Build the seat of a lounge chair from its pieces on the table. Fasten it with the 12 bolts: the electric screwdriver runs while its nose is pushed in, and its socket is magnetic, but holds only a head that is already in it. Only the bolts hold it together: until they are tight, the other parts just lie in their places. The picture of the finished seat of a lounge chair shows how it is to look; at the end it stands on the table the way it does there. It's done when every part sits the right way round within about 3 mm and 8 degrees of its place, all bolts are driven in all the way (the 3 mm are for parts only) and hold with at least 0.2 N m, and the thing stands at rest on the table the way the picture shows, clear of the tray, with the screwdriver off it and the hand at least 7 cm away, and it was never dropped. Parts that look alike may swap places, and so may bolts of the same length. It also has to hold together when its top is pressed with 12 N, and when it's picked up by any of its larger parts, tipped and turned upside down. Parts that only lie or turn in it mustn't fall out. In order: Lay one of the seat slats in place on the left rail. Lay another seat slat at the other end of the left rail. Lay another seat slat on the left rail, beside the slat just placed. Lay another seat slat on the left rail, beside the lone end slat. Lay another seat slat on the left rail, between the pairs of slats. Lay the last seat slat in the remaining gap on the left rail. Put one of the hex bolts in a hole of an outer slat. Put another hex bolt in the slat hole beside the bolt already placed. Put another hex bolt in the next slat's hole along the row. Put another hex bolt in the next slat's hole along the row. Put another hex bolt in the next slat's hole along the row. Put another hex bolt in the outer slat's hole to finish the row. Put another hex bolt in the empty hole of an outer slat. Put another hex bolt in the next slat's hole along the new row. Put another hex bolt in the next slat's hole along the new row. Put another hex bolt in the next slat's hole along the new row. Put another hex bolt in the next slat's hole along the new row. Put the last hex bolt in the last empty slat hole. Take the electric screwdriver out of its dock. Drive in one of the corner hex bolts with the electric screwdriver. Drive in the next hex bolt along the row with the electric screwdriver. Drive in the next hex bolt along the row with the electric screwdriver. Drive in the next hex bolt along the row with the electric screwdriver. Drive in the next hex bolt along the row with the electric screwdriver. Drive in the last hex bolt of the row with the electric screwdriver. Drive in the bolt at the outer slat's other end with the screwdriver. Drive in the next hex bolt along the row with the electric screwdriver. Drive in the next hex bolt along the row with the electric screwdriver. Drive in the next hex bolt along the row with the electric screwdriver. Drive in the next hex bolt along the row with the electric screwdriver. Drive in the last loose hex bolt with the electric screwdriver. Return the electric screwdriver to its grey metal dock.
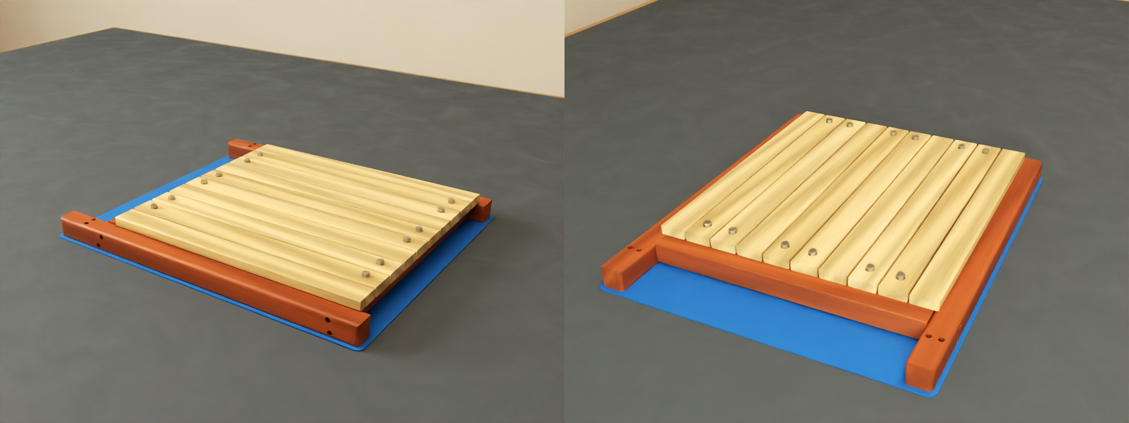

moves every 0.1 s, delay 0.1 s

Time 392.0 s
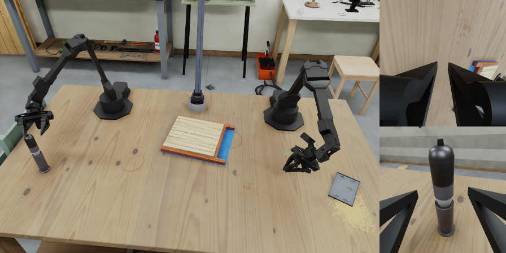C541 R335709471530529409405498468060 L599731445441580512419441496013

L573505482519476488500
L573504485519475487500
L574504488519475487500
L574503489518475487500
L575503490517476487500
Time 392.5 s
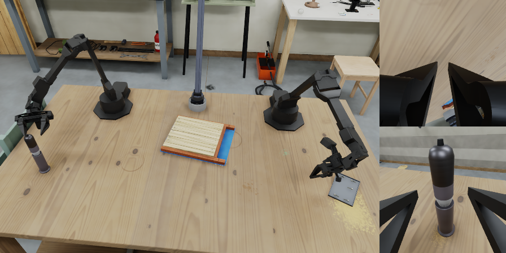C541 R335709471530529409405498468060 L624735441449584518419461457013

L575503491517476487500
L574504491516477487500
L572505491515478488500
L566505491512482489500
L557504491510485490500
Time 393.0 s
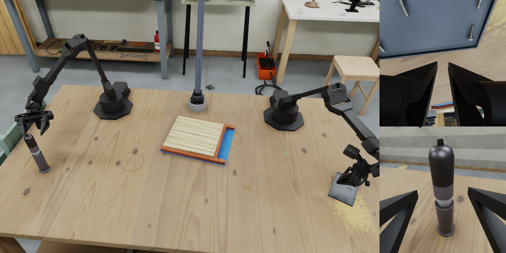C541 R335709471530529409405498468060 L654740438457587526436491424013

L544501491506490492500
L530498491503494495500
L518495492500497497500
hold
hold
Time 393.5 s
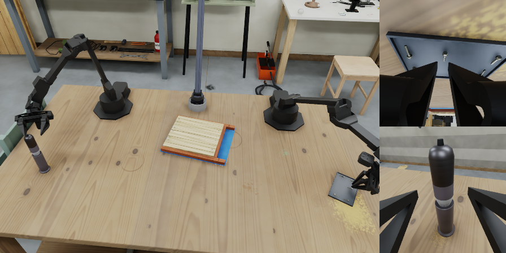C541 R335709471530529409405498468060 L665743437460587529443501418013

hold
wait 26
L502493496498500498500
L500496494498501499500
L499499493497502499500
L498502493498502499500
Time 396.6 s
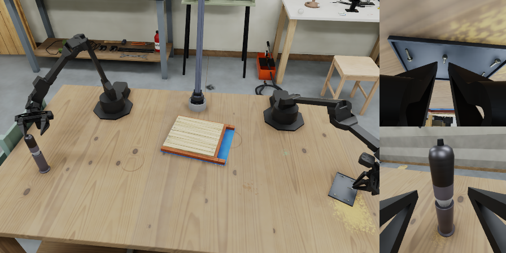C541 R335709471530529409405498468060 L666744436460587529442501418013

L497503494
L497504496499502499500
L498502497
hold
L499498499
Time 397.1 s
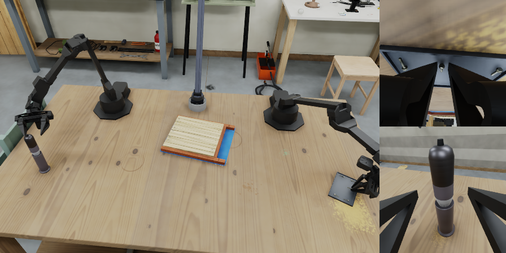C541 R335709471530529409405498468060 L665747436461587530441501419013

L499498499499501500487
hold
hold
hold
hold
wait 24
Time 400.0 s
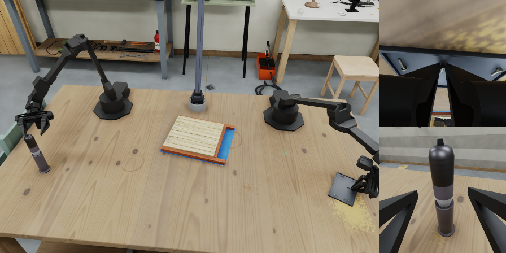C541 R335709471530529409405498468060 L665747436461587530441501419006

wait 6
L500494498499500499500
L502483494497500498500
L502473492495500498500
L498469493
L491471497495501499500
L481468501493504500500
L469465503491507501500
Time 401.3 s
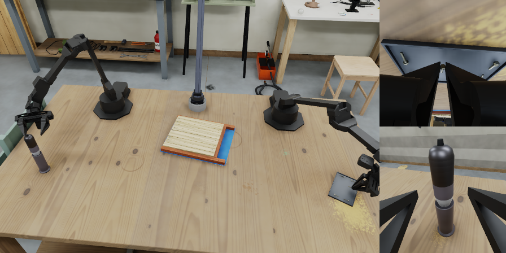C541 R335709471530529409405498468060 L664744436461587529441500419006

L454465505488512503500
L442466507485516504500
L432469507483519505500
L427471507481521505500
L426473506481523506500
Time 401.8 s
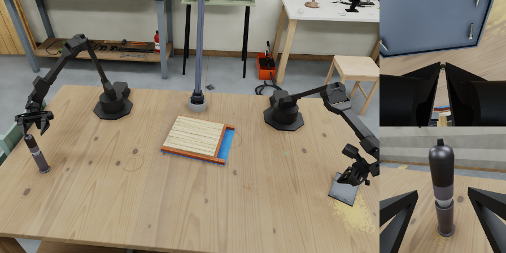C541 R335709471530529409405498468060 L643737439460589524426485434006

L427474506480524506500
L429474507480525506500
L429475509479525507500
L429476511479526507500
L429477513479526507500
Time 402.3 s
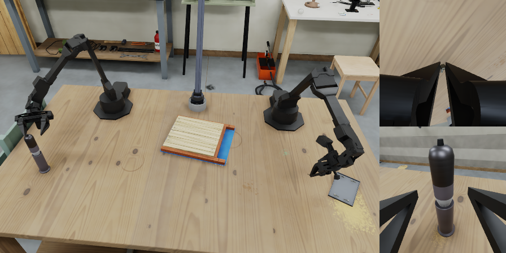C541 R335709471530529409405498468060 L615733443459590517411466469006

L430477516478526507500
L431477520478527508500
L433477523478527508500
L436478526478527508500
L437479529478527509500
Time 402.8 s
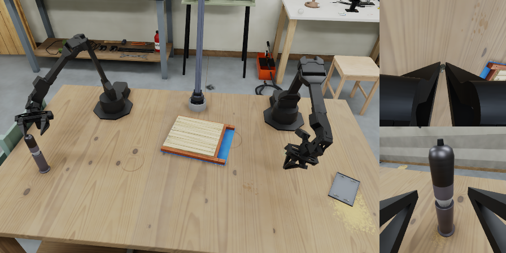C541 R335709471530529409405498468060 L589729451456589511412455514006

L438480531477527509500
L438482534477528509500
L438483537476528509500
L439484540476528509500
L442485542475528509500
